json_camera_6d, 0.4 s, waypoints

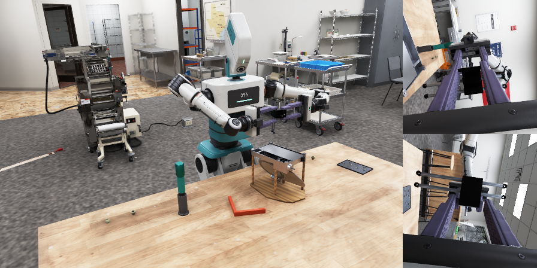R 337 -91 1450, 80 -24 55, -5 -94 -34, 52. L 385 -97 1464, -85 22 -49, -5 -94 -34, 37. Base. Camera 768, -5 -94 -34
{"right": {"position": [0.337, -0.091, 1.450], "rotation": [-0.599, -0.244, 0.763, -0.048, -0.940, -0.339], "gripper": 0.052}, "left": {"position": [0.385, -0.097, 1.464], "rotation": [0.530, 0.263, -0.806, -0.048, -0.940, -0.338], "gripper": 0.037}, "base": [0.000, 0.000, 0.000]}

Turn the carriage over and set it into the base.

{"right": {"position": [0.339, -0.091, 1.451], "rotation": [-0.598, -0.245, 0.763, -0.047, -0.940, -0.339], "gripper": 0.012}, "left": {"position": [0.385, -0.097, 1.464], "rotation": [0.530, 0.265, -0.806, -0.045, -0.940, -0.338], "gripper": 0.027}, "base": [0.000, 0.000, 0.000]}
